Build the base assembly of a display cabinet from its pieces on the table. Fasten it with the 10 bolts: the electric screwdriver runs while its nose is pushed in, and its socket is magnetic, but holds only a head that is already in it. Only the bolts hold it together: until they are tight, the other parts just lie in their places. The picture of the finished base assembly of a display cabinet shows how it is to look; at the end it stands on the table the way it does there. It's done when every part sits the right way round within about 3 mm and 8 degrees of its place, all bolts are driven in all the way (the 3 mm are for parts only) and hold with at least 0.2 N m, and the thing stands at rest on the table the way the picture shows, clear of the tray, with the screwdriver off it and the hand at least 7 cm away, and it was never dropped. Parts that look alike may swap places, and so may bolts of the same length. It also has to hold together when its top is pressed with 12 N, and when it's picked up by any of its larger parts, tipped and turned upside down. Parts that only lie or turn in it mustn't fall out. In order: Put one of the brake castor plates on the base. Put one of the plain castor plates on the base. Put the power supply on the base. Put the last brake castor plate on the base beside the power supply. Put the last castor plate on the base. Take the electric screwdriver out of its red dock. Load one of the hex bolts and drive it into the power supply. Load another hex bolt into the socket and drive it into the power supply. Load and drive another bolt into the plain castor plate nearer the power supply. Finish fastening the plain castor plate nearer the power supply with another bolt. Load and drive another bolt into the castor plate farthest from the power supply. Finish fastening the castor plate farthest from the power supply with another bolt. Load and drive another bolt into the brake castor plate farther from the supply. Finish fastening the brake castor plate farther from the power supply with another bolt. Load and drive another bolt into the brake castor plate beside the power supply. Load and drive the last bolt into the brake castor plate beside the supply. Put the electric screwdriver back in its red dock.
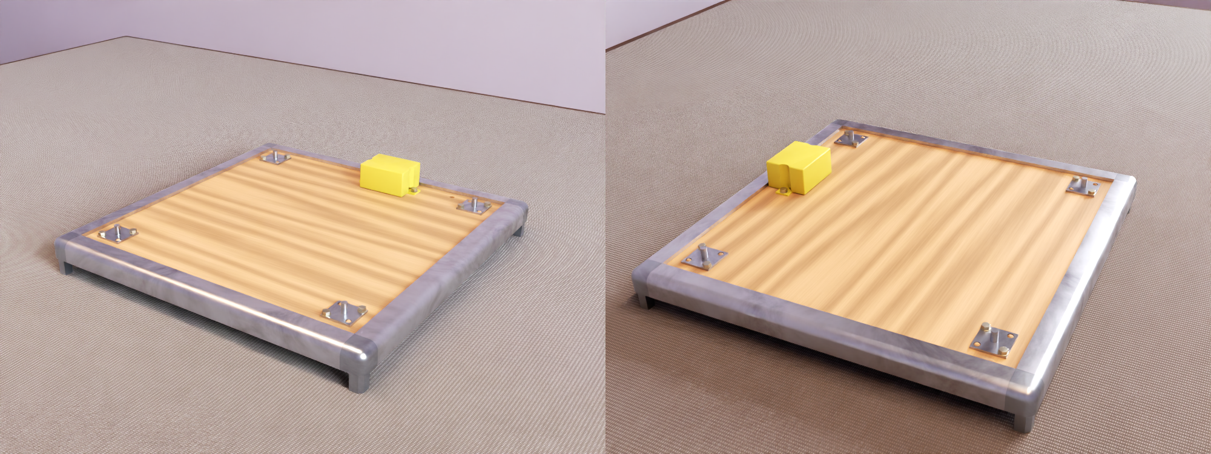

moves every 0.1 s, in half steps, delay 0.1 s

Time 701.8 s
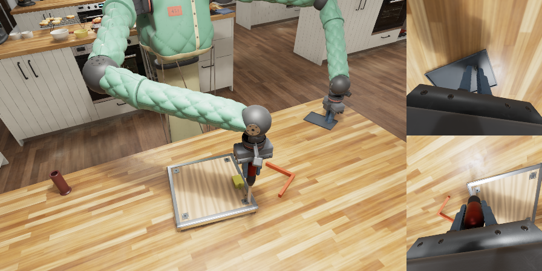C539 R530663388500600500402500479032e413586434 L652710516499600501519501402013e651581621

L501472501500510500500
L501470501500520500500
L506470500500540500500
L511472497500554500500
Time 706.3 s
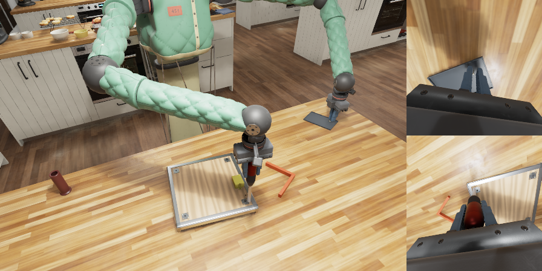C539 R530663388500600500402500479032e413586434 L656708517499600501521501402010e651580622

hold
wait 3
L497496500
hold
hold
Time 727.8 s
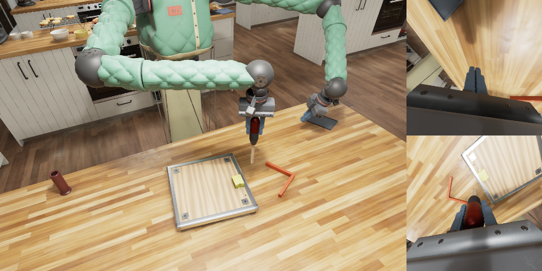C539 R537644423500600500402500519032e410580432 L604691496450584521493520402001e650588598

R514480578500528500500 L396488464506518544500
R512482577500528500500 L393486464506518544500e469556413
R513480574500528500500 L398484462503518544500
R510480574501530499500 L398484460503518544500
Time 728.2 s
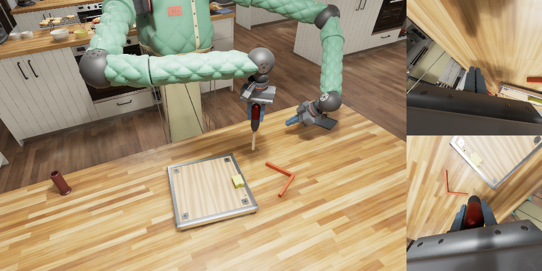C539 R541641439500600500408500539032e414581433 L582689487430564532473519405001e644598583

R508480572500530500500 L400486460502516545500
R511482572500528500500 L400484460500516547500e447566415
R515482577500526500500 L402486461500516544500
R514484575500524500500 L410486464501512535500
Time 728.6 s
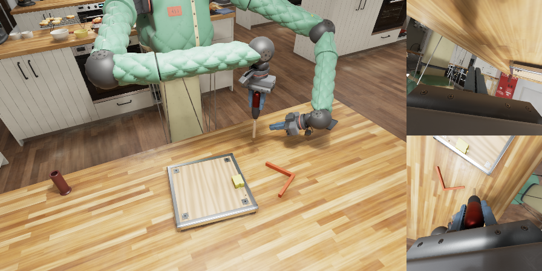C539 R543637454500600500418500557032e419581433 L562686478418538542458508410001e635611568

R512486577500520500500 L421490470499508528500
R512490577501514499500 L440490477498506518500
R510502562501508499500 L462490486500504511500
R506518538500504500500 L482494495
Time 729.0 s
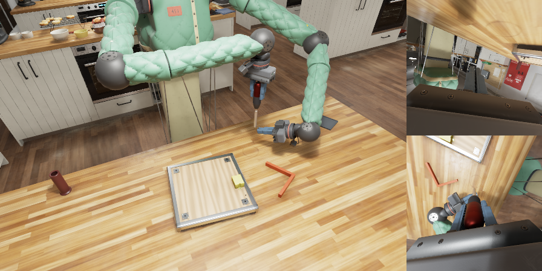C539 R546637469500600500425500566032e425584434 L549684473415525546452501412001e628618560

R501520516
R497510506
hold
hold
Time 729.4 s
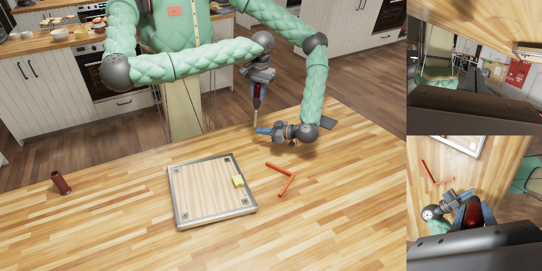C539 R547640471500600500425500567032e426585435 L549685473415525547452501412001e628619560

hold
hold
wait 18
R500498503
R507504507
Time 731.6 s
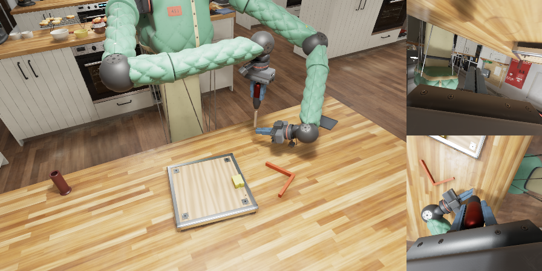C539 R547640471500600500425500566032e426585435 L549685473415525547452501412001e628619560

R511510512
R511512512
R505508509
R500502503500500500500
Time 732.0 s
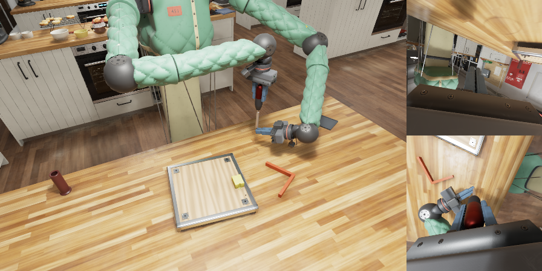C539 R550643473500600500425500567032e429587436 L549685473415525547452501412001e628619560

L496494501
hold
hold
L499498501
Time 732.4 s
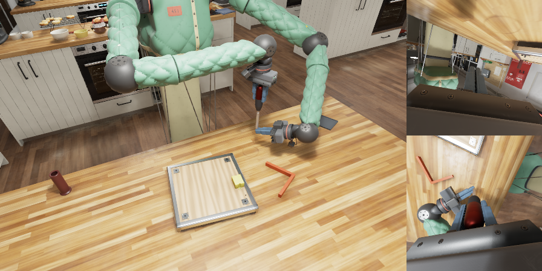C539 R549644473500600500425499567032e429587436 L549684473415525547452501412001e628619560

hold
hold
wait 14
R497498503500488500500
R496500504500474500500
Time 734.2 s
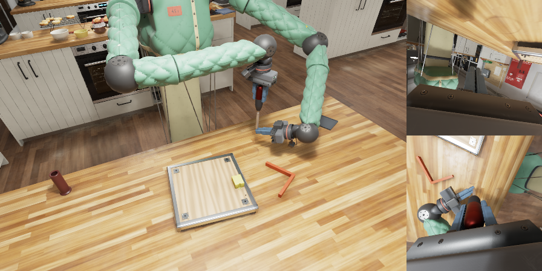C539 R549644473500600500425499566032e429587436 L549684473415525547452501412001e628619560

R497500503500464500500
R497500500500462500500
R497500500500462500500
R499498501500462500500
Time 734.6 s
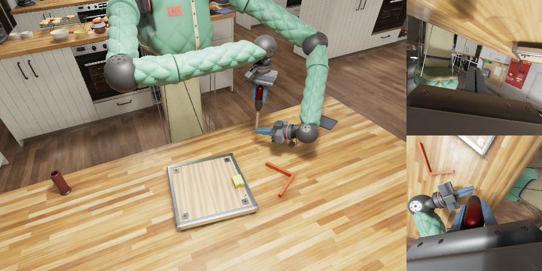C539 R549644473499600501410499544032e429586435 L549685473415525546452501412001e628619560

R498498504499462499500
R498498504499460499500
R497498503500462500500
R496496501501462499500
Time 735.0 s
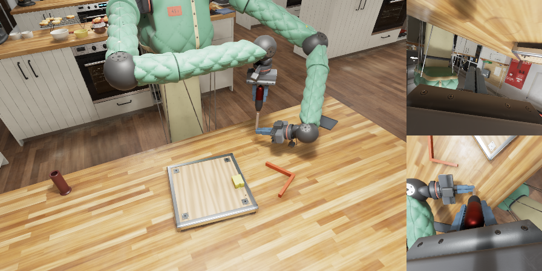C539 R550644473499600500402499517032e430583435 L549685473415525546452501412001e628619560

R496496501501462499500
R497496500500462500500
R499496501500460500500
R499498501500460500500
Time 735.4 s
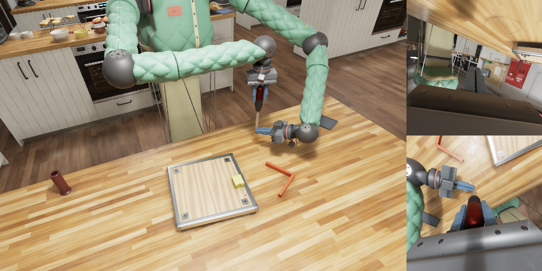C539 R549645473499600500401499489032e430582435 L549684473415525546452501412001e628619560

R497498503500462500500
R497498503500462500500
R497496503500462500500
R499496501500462500500
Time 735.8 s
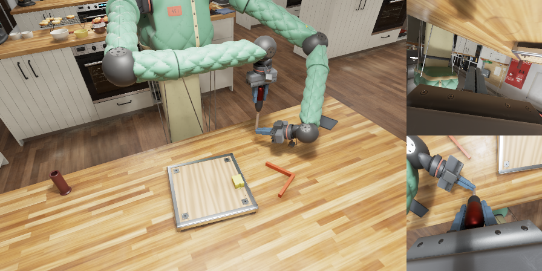C539 R549645473499600500408499461032e430580434 L549685473415525546452501412001e628619560

R499498501500462500500
R499498501500462500500
R497496503500462500500
R497496503499462499500
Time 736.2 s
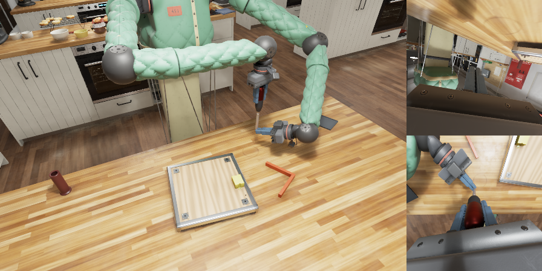C539 R550645473499600500422499437032e431578434 L549685473415525546452501412001e628619560

R497498503501462499500
R496498501501462499500
R497496503500460500500
R499496501500462500500
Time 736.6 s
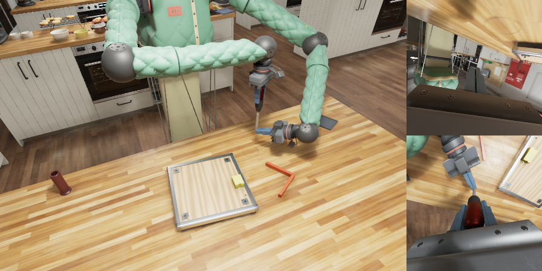C539 R550645473499600500443499418032e430576434 L549685473415525546452501412001e628619560

R499496501500474500500
hold
hold
hold
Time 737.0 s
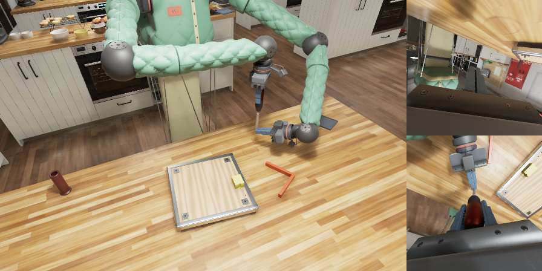C539 R550645473499600499456499410032e431576434 L549684473415525547452501412001e628619560

hold
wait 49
L499496501500500500514
L497496503500500500510
hold
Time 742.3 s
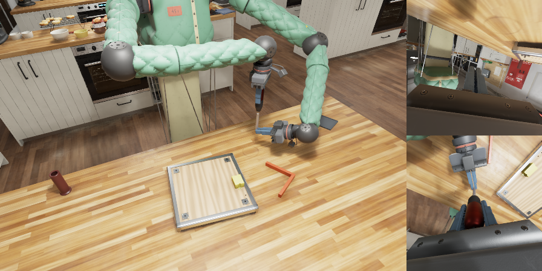C539 R550645473499600500456499410032e431576434 L549684473415525546452501412015e628619560

hold
L497498500
hold
hold
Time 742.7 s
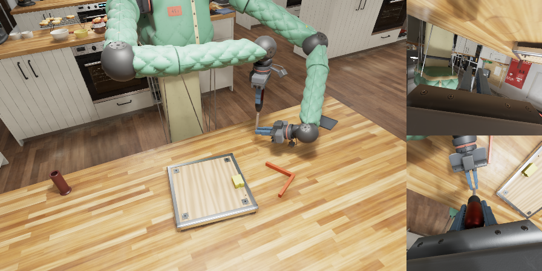C539 R550645473499600500456499410032e431576434 L549685473415525547452501412011e628619560

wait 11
L500496500
R496486501 L516492493e493496481
R496476498 L536484482499500499500
R488472473500502500500 L564480486494500497500
R479478443500508500500 L582480499487502495500
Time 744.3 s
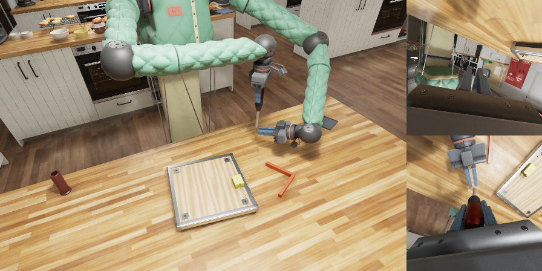C539 R549642472499600499456499410032e429574433 L554683471415526546452500412011e629616559

R471488417500518500500 L591484526475506488500e530466529
R470498407500526500500 L585490546461510482500
R468504403499532499500 L589492559451514478500
R470508405499536499500 L591494563447520473500e544448575
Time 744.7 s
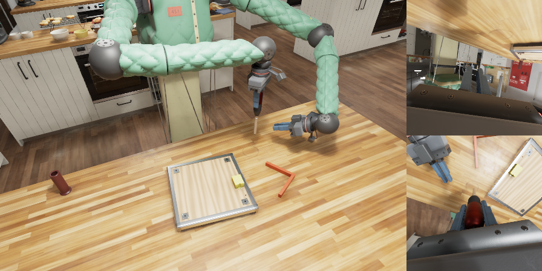C539 R544641454499600500443499418032e419573432 L573681477421543543447486416011e639607573

R471510409500536500500 L591492560447526471500
R467510404500538500500 L593492560447530471500
R465508406499536499500 L594494557450532471500
R465506403499538499500 L596494557450536468500e527450580
